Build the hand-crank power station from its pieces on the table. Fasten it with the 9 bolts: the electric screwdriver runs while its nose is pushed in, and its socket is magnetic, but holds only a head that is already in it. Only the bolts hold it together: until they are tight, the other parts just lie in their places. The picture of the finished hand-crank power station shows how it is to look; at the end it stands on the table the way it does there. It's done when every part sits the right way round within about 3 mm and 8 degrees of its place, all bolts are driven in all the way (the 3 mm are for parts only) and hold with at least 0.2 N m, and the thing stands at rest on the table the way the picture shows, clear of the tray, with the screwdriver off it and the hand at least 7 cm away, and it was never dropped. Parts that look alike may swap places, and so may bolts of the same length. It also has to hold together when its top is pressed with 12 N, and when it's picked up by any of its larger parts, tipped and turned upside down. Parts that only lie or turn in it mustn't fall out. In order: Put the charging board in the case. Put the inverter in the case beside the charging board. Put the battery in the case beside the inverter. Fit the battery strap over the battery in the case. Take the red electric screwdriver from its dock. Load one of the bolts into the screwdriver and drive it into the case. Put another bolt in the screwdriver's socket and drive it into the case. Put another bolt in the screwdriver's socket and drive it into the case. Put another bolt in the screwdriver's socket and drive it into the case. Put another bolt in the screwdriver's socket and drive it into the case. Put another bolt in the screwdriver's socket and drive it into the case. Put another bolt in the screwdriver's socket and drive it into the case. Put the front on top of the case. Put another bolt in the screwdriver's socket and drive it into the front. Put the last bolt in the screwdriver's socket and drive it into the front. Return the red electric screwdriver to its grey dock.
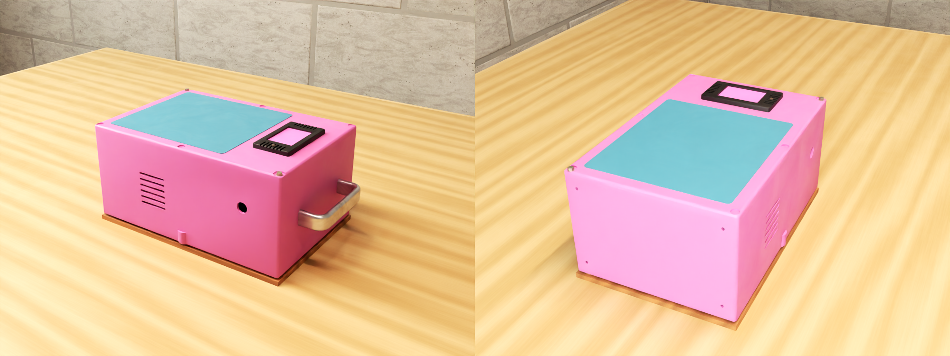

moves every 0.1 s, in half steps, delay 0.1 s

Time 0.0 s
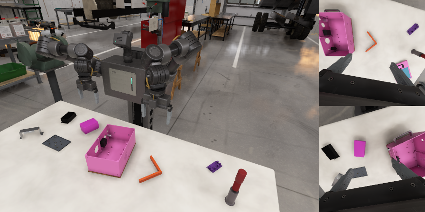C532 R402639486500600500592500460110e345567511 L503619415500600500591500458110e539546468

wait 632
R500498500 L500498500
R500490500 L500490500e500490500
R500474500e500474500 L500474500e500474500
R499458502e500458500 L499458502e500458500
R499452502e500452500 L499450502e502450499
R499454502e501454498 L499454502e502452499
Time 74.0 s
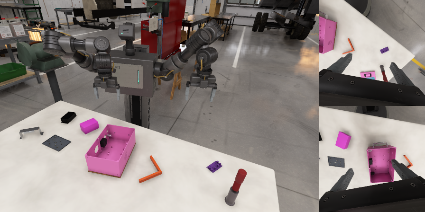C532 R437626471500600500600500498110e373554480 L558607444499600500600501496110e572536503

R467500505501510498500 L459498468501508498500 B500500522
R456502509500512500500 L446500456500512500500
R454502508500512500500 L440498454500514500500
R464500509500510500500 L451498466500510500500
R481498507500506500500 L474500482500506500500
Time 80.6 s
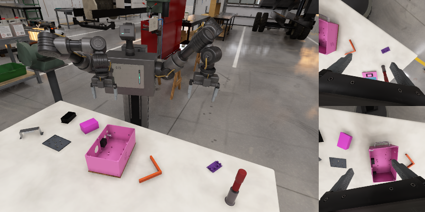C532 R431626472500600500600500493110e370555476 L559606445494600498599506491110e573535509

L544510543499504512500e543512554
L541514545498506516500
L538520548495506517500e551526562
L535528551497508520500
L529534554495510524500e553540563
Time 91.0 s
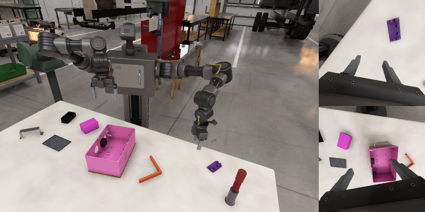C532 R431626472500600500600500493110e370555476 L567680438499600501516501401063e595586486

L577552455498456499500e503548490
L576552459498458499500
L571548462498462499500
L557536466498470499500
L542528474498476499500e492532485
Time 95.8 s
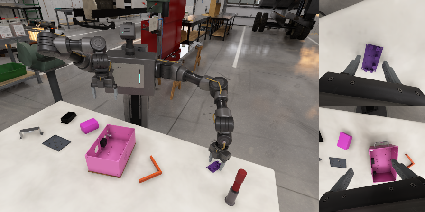C532 R431626472500600500600500493110e370555476 L592705425499600500559501419063e591606479

L498512499
L500508500
L500504500
hold
hold
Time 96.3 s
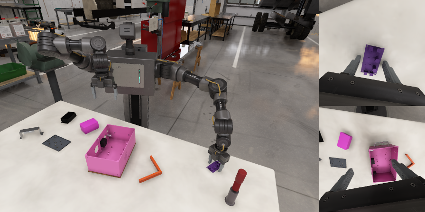C532 R431626472500600500600500493110e370555476 L592708425499600500558500419063e591608478

L500502500500500500479
hold
hold
hold
L499502502
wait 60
R498500499500502500500 L499500502
R496502499500512500500e495494511 L499494502
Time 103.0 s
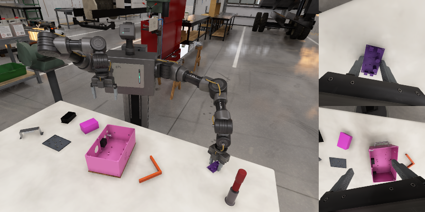C532 R431626472500600500600500493110e370555476 L592708425499600499558500419047e591608479

R490504497500526500500e490482520 L499484502500502500500
R478508496500550500500e481468532 L491470502500508500500
R468514495500572500500e474456541 L479460502500516500500
R460520493500592500500e469470535 L459462507500530500500
R458520493499602498500e466484526 L443466511500544500500
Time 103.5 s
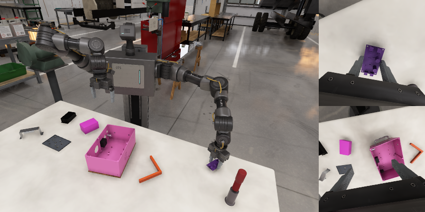C532 R427628471500600500592500460110e366549482 L590702425499600499554500416047e592605480

R456520494499606498500e464496519 L426472513502556501500
R454520493500608500500 L413474513502564501500
R454522493500606500500e461516506 L409476512500568500500
R455522491500608500500 L407474512500570500500e480472482
R455520491500608500500 L409474514502570501500
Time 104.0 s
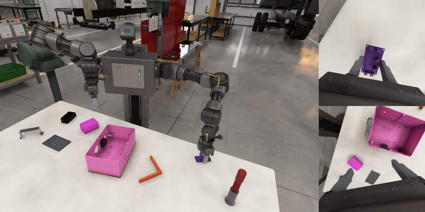C532 R416634469500600499521499402110e357549486 L571695428499600500506500400047e591599479

R455520491500608500500 L409474514502570501500
R454520493500608500500 L411476513500568500500
R456520494498604499500e464516509 L414478509500564500500
R460518495500602500500e470508512 L414478511501566502500
R462518494500600500500e478496519 L412476517501568502500
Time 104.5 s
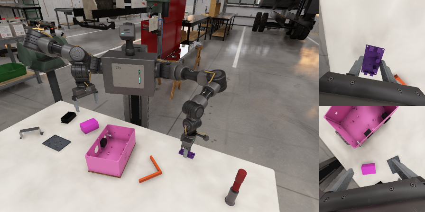C532 R404639467500600499431499428110e347554487 L548689431500600500446500416047e583593472

R460520493500602500500 L410476518500570500500
R456520494500604500500e471512515 L408476518500570500500e445470468
R456518494500606500500 L406476515500570500500
R457516492499606502500 L409476512500568500500
R458516493499608502500 L414478511502566501500
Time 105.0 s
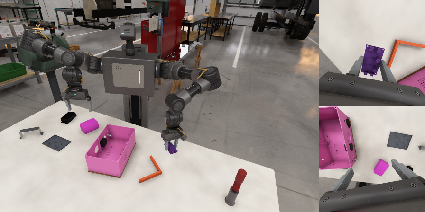C532 R393644466500600499401500513110e339557491 L525682435500600500407500464047e570586464

R458518493500608500500e470518512 L420478511501564502500
R458520493500606500500 L415474514499566502500
R457520492500606500500 L410470516500568500500
R457522492500606500500 L408472516500568500500e420468482
R458522493500604500500 L411478515500570500500
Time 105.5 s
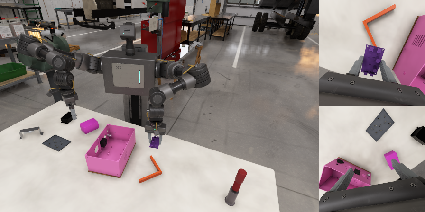C532 R382649464499600500455500589110e331563494 L502676438500600501403500524047e553579457

R460520493499596502500e478518513 L413478513500570500500
R464516494499584502500 L414478511502568501500
R474510495500562500500 L416478510501566502500
R484506498500540500500 L416476510499566502500
R494504500500518500500 L416472512500566500500
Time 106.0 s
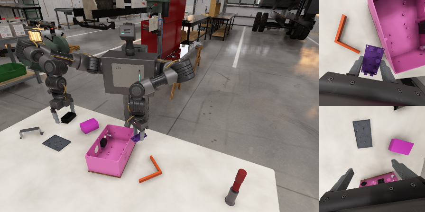C532 R372654462500600500533500594110e325568497 L479670441500600501436499577047e532573454

R500500500500506500500 L411470515500568500500e414468511
L408472516500568500500
L411478515499566502500
L422492513499560502500
R500500500 L435508509499550502500
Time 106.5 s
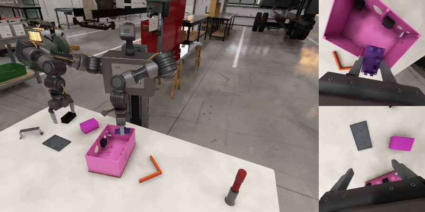C532 R372654462500600500541500591110e325569497 L455663445501600501492499600047e510566457

L455532506500534500500
L472556505500520500500
L489576503
L497590503
L501594502
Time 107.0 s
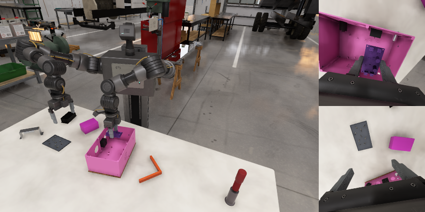C532 R371654462500600500541500591110e325569497 L444673447501600501520499598047e498573457

L503588503
L503578503
L501566502
L500546500
L501526498
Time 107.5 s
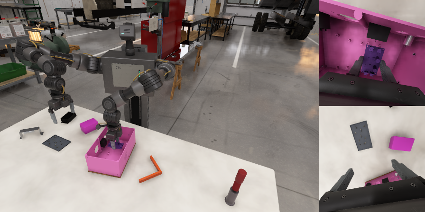C532 R372654462500600500541500591110e325569497 L444695447501600501520499598047e495590453

L500512500
L500506500
L502502501
hold
L502500501
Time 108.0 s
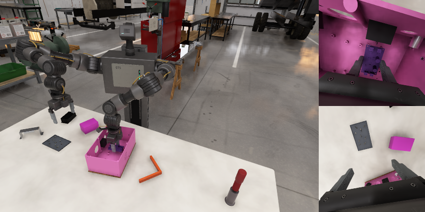C532 R372654462500600500541500591110e325569497 L444699447501600501520499598047e494593453

L500500500500502500500
hold
L500500500
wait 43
L500502500
L502504499498500499500
L502508499
